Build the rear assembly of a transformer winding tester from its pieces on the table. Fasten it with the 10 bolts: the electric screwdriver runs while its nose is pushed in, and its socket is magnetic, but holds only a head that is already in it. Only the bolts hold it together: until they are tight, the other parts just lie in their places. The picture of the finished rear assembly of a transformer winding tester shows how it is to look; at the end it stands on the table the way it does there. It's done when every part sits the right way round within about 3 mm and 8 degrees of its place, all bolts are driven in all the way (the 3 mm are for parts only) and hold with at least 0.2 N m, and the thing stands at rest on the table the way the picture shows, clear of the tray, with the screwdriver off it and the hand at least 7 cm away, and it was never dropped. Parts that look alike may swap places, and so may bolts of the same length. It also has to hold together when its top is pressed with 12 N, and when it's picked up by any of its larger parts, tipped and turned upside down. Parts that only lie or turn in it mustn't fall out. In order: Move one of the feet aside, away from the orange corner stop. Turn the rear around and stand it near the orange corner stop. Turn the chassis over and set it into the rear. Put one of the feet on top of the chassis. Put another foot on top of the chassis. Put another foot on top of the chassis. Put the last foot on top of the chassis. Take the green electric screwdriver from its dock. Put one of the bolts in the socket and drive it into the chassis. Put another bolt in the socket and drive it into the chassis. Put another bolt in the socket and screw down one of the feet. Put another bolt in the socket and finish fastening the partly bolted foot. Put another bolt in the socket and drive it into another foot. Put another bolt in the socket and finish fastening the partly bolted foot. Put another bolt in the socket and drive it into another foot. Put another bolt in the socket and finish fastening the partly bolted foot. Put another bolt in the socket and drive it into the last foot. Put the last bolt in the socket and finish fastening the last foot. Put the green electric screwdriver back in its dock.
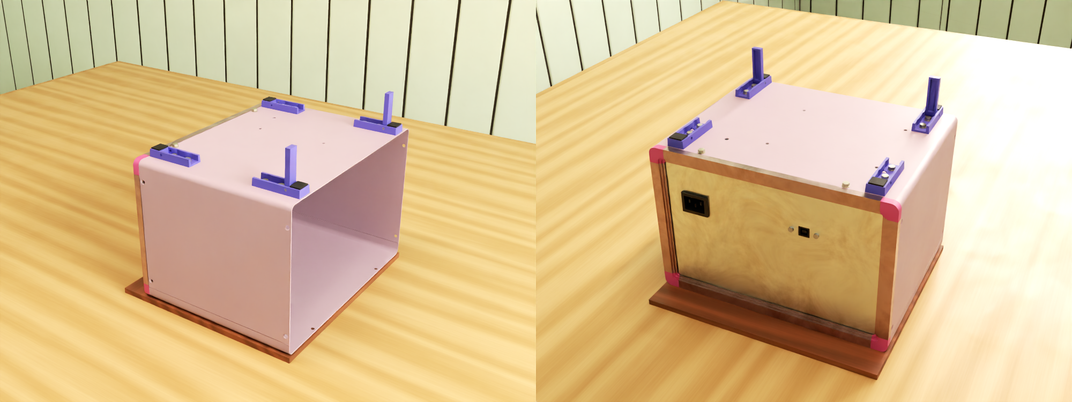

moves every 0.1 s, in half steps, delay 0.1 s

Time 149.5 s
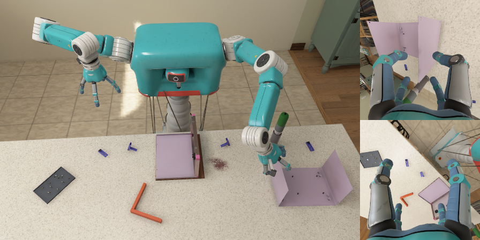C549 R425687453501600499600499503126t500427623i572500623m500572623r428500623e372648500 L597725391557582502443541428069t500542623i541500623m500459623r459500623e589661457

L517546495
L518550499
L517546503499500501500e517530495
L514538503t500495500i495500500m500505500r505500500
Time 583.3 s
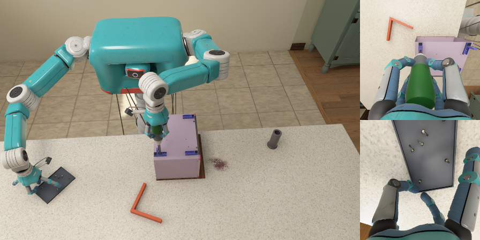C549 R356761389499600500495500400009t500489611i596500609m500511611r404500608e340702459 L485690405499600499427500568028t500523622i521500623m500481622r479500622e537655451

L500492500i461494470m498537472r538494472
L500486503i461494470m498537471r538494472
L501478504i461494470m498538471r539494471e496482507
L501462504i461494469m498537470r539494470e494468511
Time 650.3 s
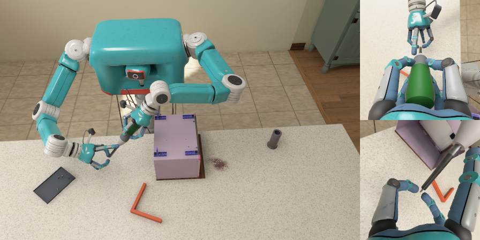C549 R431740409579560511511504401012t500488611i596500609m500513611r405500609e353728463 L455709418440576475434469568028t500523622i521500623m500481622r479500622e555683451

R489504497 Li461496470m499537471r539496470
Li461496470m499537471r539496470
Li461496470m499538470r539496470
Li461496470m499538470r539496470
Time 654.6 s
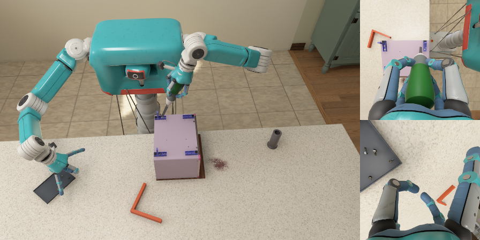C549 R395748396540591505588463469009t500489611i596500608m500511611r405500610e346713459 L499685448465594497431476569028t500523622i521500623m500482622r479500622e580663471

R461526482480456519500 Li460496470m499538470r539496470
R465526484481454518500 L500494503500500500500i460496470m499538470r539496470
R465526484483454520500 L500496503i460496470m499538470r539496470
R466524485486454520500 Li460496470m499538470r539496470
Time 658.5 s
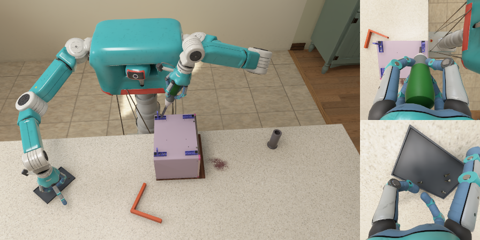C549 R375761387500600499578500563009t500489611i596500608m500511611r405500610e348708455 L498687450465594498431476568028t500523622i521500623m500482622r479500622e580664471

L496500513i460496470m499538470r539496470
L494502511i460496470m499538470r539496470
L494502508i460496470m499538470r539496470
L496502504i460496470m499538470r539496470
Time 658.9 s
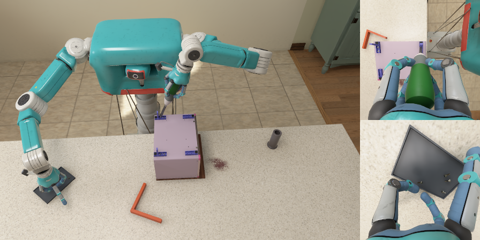C549 R375761387500600499578500563009t500489611i596500608m500511611r405500610e348708455 L497688452465594498431476568028t500523622i521500623m500482622r479500622e580664471

L499504501i460496470m499538470r539496470
L499502501i460496470m499538470r539496470e503498503
L499500501i460496470m499538470r539496470
L499498501i460496470m499538470r539496470
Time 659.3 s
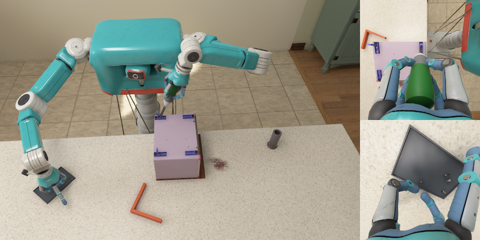C549 R375761387500600499578500563009t500489611i596500608m500511611r405500610e348708455 L496690452465594498431476568028t500523622i521500623m500482622r479500622e580665471

L499500501i460496470m499538470r539496470
L500494503i460496470m499538470r539496470
Li460496470m499538470r539496470
Li460496470m499538470r539496470
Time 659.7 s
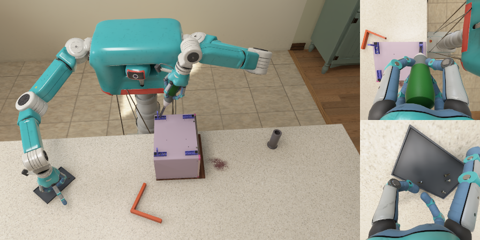C549 R375761387500600499578500563009t500489611i596500608m500511611r405500610e348708455 L496690452465594498431476568028t500523622i521500623m500482622r479500622e580664471

Li460496470m499538470r539496470
Li460496470m499538470r539496470
Li460496470m499538470r539496470
Li460496470m499538470r539496470
Li460496470m499538470r539496470
Li460496470m499538470r539496470
L500494506i460496470m499538470r539496470
L498494507i460496470m499538470r539496470
Li460496470m499538470r539496470
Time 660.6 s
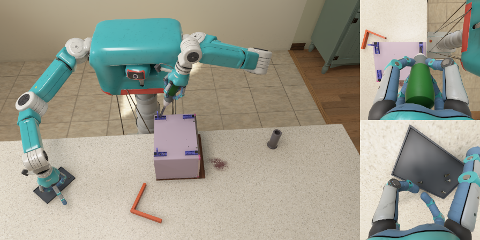C549 R375761387500600499578500563009t500489611i596500608m500511611r405500610e348708455 L496690452465594498431476568028t500523622i521500623m500482622r479500622e580664471

L500496503i460496470m499538470r539496470
L504498501i460496470m499538470r539496470
L507498502i460496470m499538470r539496470
L507496502i460496470m499538470r539496470
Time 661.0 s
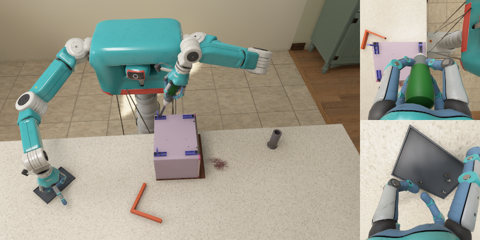C549 R375761387500600499578500563009t500489611i596500608m500511611r405500610e348708455 L496690453465594498431476568028t500523622i521500623m500482622r479500622e580664471

L506496503i460496470m499538470r539496470
L506496503i460496470m499538470r539496470
Li460496470m499538470r539496470
L503496503i460496470m499538470r539496470
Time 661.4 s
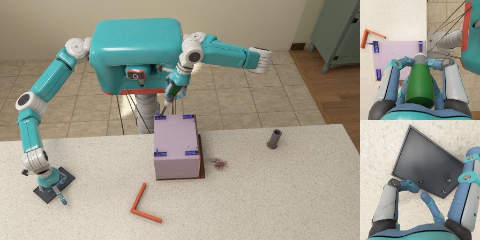C549 R375761387500600499578500563009t500489611i596500608m500511611r405500610e348708455 L497690453465594498431476568028t500523622i521500623m500482622r479500622e581665472

L486492503500500489500i460496470m499538470r539496469
L465484501502500476500i460496470m499538470r539496469
L450482501502500468500i460496470m499538470r539496469
L448486501501500466500i460496470m499538470r539496469
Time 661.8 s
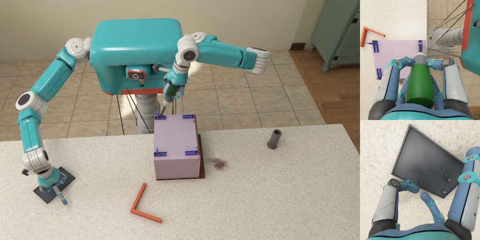C549 R375761387500600499578500563009t500489611i596500608m500511611r405500610e348708455 L495689453473596498429481568028t500523622i521500623m500482622r479500622e575662467

L453492501501500469500i460496470m499538470r539496470
L456496501500500472500i460496470m499538470r539496470
L469496499499500482500i460496470m499538470r539496470
L487496501i460496470m499538470r539496470
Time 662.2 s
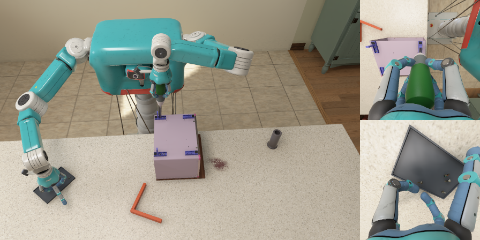C549 R375761387500600499578500563009t500489611i596500608m500511611r405500610e348708455 L485688452496600499427497568028t500523622i521500623m500482622r479500622e556654458

Li460496470m499537470r539496470
Li460496469m499537470r539496469
Li460496469m499538470r539496469
Li460496469m499538470r539496469
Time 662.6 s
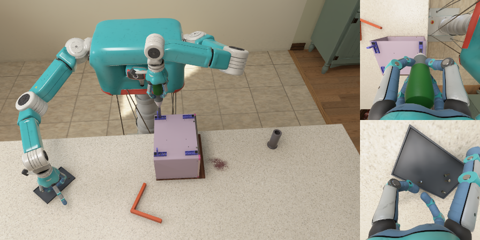C549 R375761387500600499578500563009t500489611i596500608m500511611r405500610e348708455 L483688452499600499427500568028t500523622i521500623m500482622r479500622e553653457

L500496503i460496470m499537470r539496470
Li460496470m499537470r539496470
L499498501i460496469m499537470r539496470
L500506503i460496469m499537470r539496470
L500512503i460496469m499537470r539496470
L500512503i460496469m499537471r539496470
Li460496469m499536472r539496470
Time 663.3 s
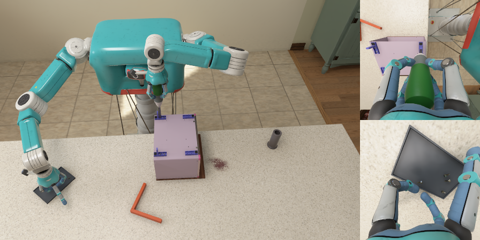C549 R375761387500600499578500563009t500489611i596500608m500511611r405500610e348708455 L483689452499600499427500568028t500523622i521500623m500482622r479500622e553654457

Li460496470m499536473r538496471
Li460496469m499536472r538496471
Li460496469m499536472r538496471
L501504501i460496470m499537472r539496471
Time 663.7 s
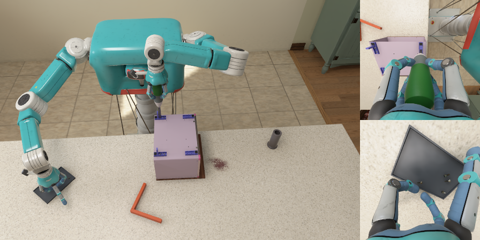C549 R375761387500600499578500563009t500489611i596500608m500511611r405500610e348708455 L483690452499600498427500568028t500523622i521500623m500482622r479500622e553654457

Li460496469m499537472r538496471
Li460496469m499537471r538496471
Li460496469m499537471r538496471
L499504501i460496469m499537472r539496471
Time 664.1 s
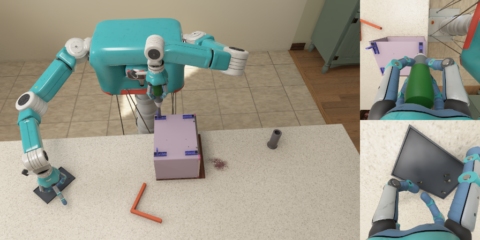C549 R375761387500600499578500563009t500489611i596500608m500511611r405500610e348708455 L483690452499600499427500568028t500523622i521500623m500482622r479500622e554654457

Li460496469m499536472r539496471
Li460496469m499536472r538496471
L501504501i460496469m499537472r538496471
Li460496469m499537471r538496471
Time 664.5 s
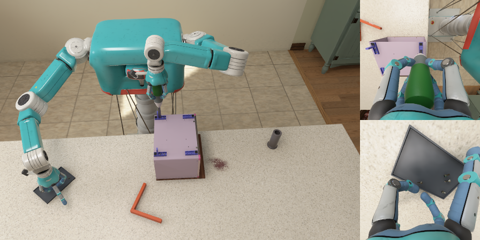C549 R375761387500600499578500563009t500489611i596500608m500511611r405500610e348708455 L483690452499600499427500568028t500523622i521500623m500482622r479500622e553654457

Li460496469m499537471r538496471
L500504503i460496469m499537472r538496471
Li460496469m499536472r538496471
L501506501i460496469m499536472r538496471
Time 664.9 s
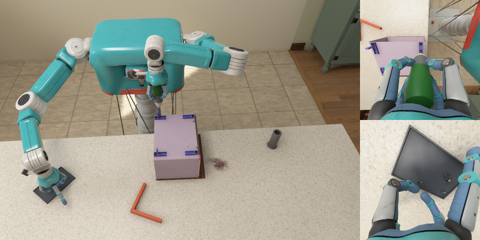C549 R375761387500600499578500563009t500489611i596500608m500511611r405500610e348708455 L483690452499600499427500568028t500523622i521500623m500482622r479500622e553654457

Li460496469m499537472r539496471
Li460496469m499537471r538496471
Li460496469m499537471r538496471
Li460496469m499537472r538496471
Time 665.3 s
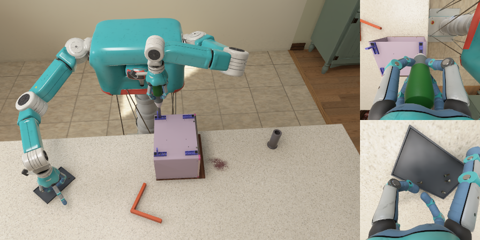C549 R375761387500600499578500563009t500489611i596500608m500511611r405500610e348708455 L483690452499600499427500568028t500523622i521500623m500482622r479500622e554654457

Li460496469m499536472r538496471
Li460496469m499537472r538496471
Li460496469m499537471r538496471
Li460496469m499537471r538496471
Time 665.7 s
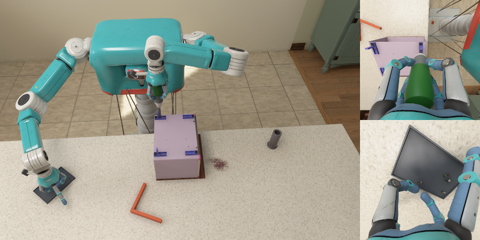C549 R375761387500600499578500563009t500489611i596500608m500511611r405500610e348708455 L483690452499600499427500568028t500523622i521500623m500482622r479500622e554654457

L500504503i460496469m499537472r538496471
Li460496469m499536473r539496471
Li460496469m499536472r538496471
Li460496469m499537472r538496471
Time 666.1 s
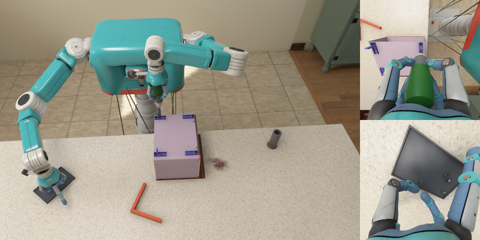C549 R375761387500600499578500563009t500489611i596500608m500511611r405500610e348708455 L483690452499600499427500568028t500523622i521500623m500481622r479500622e554654457

Li460496469m499537471r538496471e482566470
Li460496469m499536472r538496471
L501502499i460496469m499536473r538496471
L501494501i460496469m499537472r538496472e504488507
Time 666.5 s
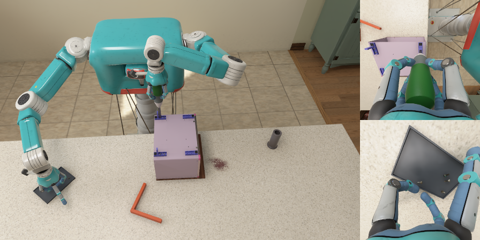C549 R375761387500600499578500563009t500489611i596500608m500511611r405500610e349707455 L483691452499600499427500568028t500523622i521500623m500481622r479500622e551662453

L500486503i460496469m499537470r538496471e504478510
L500482500i460496469r538496471e503474509
L501470501i460496469r539496471e504464513
L504454504i460496469r538496471e507452521
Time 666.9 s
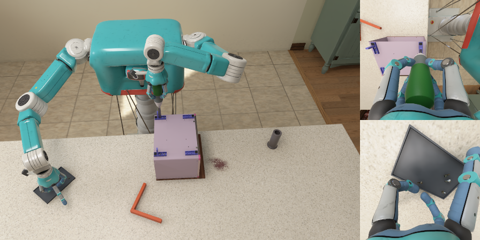C549 R375761387501600499578500563009t500489611i596500608m500511611r405500610e348708455 L483689452499600499427500568028t500523622i521500623m500482622r479500622e552659455

L504456504i460496469r538496471e505458520
L503460503i460496469r538496471e504466516
L503474503i460496469r538496471
Li460496469r538496471
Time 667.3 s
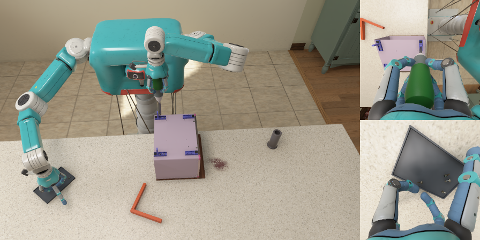C549 R375761387501600499578500563009t500489611i596500608m500511611r405500610e348708455 L484681452499600499427500568028t500523622i521500623m500482622r479500622e553650458

Li460496469r539496471
Li460496469r539496471
Li460496469r538496471
Li460496469r539496471
Li460496469r539496471
Li460496469r539496471
Li460496469r539496471
Li460496469r539496471
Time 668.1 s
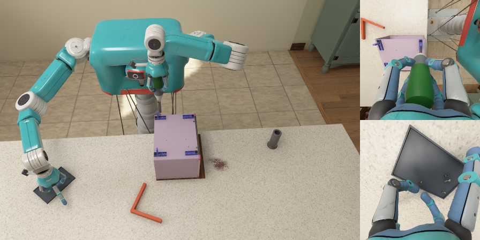C549 R375761387500600499578500563009t500489611i596500608m500511611r405500610e348708455 L484680452499600499427500568028t500523622i521500623m500482622r479500622e553649459

Li460496469r539496471
Li460496469r539496471
Li460496469r539496471
Li460496469r539496471
Li460496469r539496471
Li460496469r539496471
Li460496469r539496471
Li460496469r539496471
Li460496469r539496471
Li460496469r539496471
Li460496469r539496471
Li460496469r539496471
Li460496469r539496471
Li460496469r539496471
Li460496469r539496471
Li460496468r539496471
Li460496468r539496471
Li460496469r539496471
Li460496469r539496471
Li460496468r539496471
Li460496468r539496471
Li460496468r539496471
Li460496468r539496471
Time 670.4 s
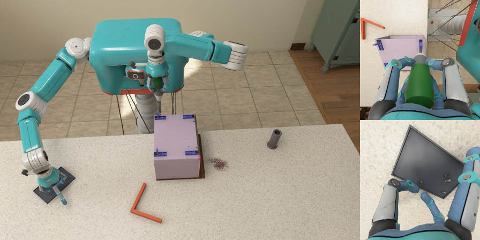C549 R375761387500600499578500563009t500489611i596500608m500511611r405500610e348708455 L484680452499600499427500568028t500523622i521500623m500482622r479500622e553649459

Li460496468r539496471
Li460496468r539496471
Li460496468r539496471
Li460496468r539496471
Li460496468r539496471
Li460496468r539496471
Li460496468r538496471
Li460496468r538496471
Li460496468r538496471
Li460496468r538496471
Li460496468r538496471
Li460496468r538496471
Li460496468r538496471
Li460496468r538496471
Li460496468r538496471
Li460496468r538496471
Li460496468r538496471
Li460496468r538496471
Li460496468r538496471
Li460496468r538496471
Li460496468r538496471
Li460496468r538496471
R499504501 Li460496468r538496471
R497512500500502500500 Li460496468r538496471
R497518500 Li460496468r538496471
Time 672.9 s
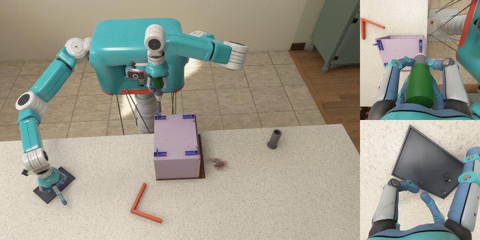C549 R375761387500600499578500563009t500489611i596500608m500511611r405500610e348708455 L484680452499600499427500568028t500523622i521500623m500482622r479500622e553649459

R499518499500502500500 Li460496468r538496471
R499518499 Li460496468r538496471
R499514501 Li460496468r538496471
R500510503 Li460496468r538496471
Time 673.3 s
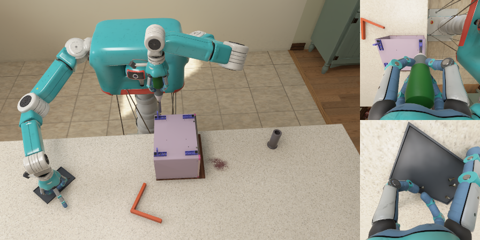C549 R374766386500600500579500561009t500489611i596500608m500511611r405500610e350710454 L484680452499600499427500568028t500523622i521500623m500482622r479500622e553649459

R500508503 Li460496468r538496471
Li460496468r538496471
Li460496468r538496471
Li460496468r538496471
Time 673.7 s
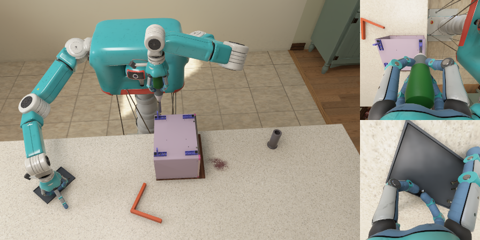C549 R374768387500600500579500561009t500489611i596500608m500511611r405500610e350711455 L484680452499600499427500568028t500523622i521500623m500482622r479500622e553649459

Li460496468r538496471
Li460496468r538496471
Li460496468r538496471
R500500500 Li460496468r538496471
R500502500t500501500r498500498 Li460496468r538496471
R501504501t500505500m500496500 Li460496468r538496471
R501506501 Li460496468r538496471
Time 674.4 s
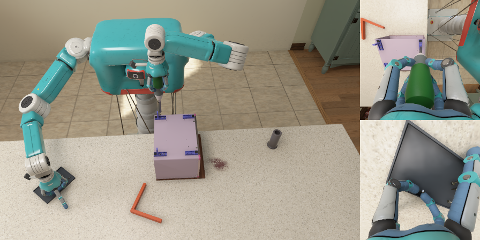C549 R374768387500600499579500561008t500489611i596500608m500511611r405500610e350711455 L484680452499600499427500568028t500523622i521500623m500482622r479500622e553649459

Rt500505501m500496501 Li460496468r538496471
R499508501500502500500t500504501m500496501 Li460496468r538496471
Rm500496501 Li460496468r538496471
Rt500500499m500499500 Li460496468r538496472
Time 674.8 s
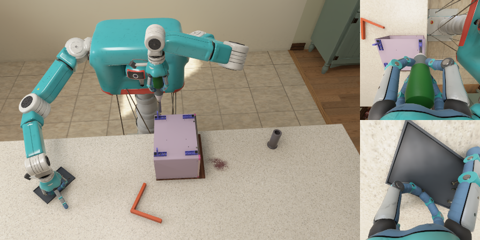C549 R374768387501600499579500561000t500495611i596500608m500507611r406500610e350711455 L484680452499600499427500568028t500523622i521500623m500482622r479500622e553649459

Rt500502498i498500502m500496497r499500499 Li460496468r538496472
Rt500503497i496500504m500495496r501500501 Li460496468r538496472
Rt500503498i495500504r502500502 Li460496468r538496471
Ri495500504r503500502 Li460496468r538496471
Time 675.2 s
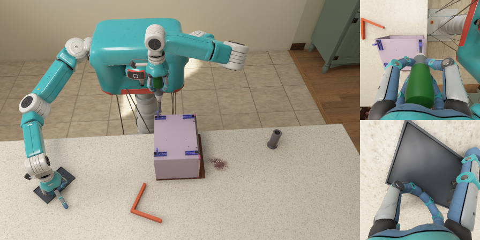C549 R375768387501600499579500561000t500495610i594500610m500507610r407500611e350711455 L484680452499600499427500568028t500523622i521500623m500482622r479500622e553649459

Rt500504497i495500504m500494496r503500503 Li460496468r538496472
Ri495500504m500493495r504500503 Li460496468r538496472
Rt500505497r505500504 Li460496468r538496472
Rt500506496m500492494r506500504 Li460496468r538496472
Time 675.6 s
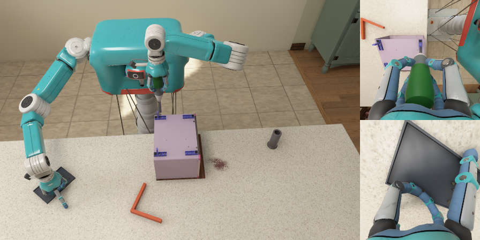C549 R374769387501600499579499561000t500495610i593500611m500507610r410500614e350711455 L484680452499600499427500568028t500523622i521500623m500482622r479500622e553649459

Ri495500504 Li460496468r538496472
Rm500491494r504500503e507518504 Li460496468r538496472
Rr506500504 Li460496468r538496472
Li460496468r538496472
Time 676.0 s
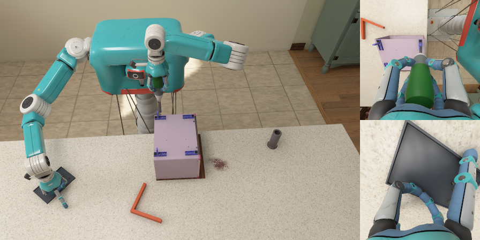C549 R374768387501600499579500561000t500496610i593500611m500507610r411500615e351712455 L484680452499600499427500568028t500523622i521500623m500482622r479500622e553649459

Ri494500504r504500503 Li460496468r538496472
Rr504500503 Li460496468r538496472
Li460496468r538496472
Li460496468r538496472
Rr503500502 Li460496468r538496472
Li460496468r538496472
Li460496468r538496472
Rr503500502 Li460496468r538496472
Li460496468r538496472
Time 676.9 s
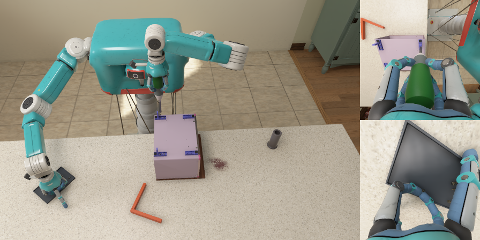C549 R374768387501600499579500561000t500496610i593500611m500507610r413500616e351713455 L484680452499600499427500568028t500523622i521500623m500482622r479500622e553649459

Li460496468r538496472
Li460496468r538496472
Li460496468r538496472
Li460496468r538496472
R500496503500504500500 Li460496468r538496472
R499472501501512496500 Li460496468r538496472
R503444503503526489500 Li460496468r538496472
R510422504504540485500i494500504 Li460496468r538496472
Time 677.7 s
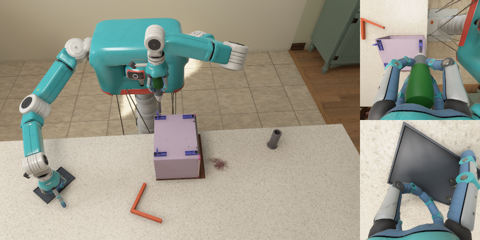C549 R374765387504600499583497556000t500496610i589500614m500507611r416500618e350712455 L484680452499600499427500568028t500523622i521500623m500482622r479500622e553649459

R517422509506548480500i494500504 Li460496468r538496472
R524432510509552478500i494500503 Li460496468r538496472
R532444513512550478500i494500503 Li460496468r538496472
R541454516513550479500i494500503 Li460496468r538496472
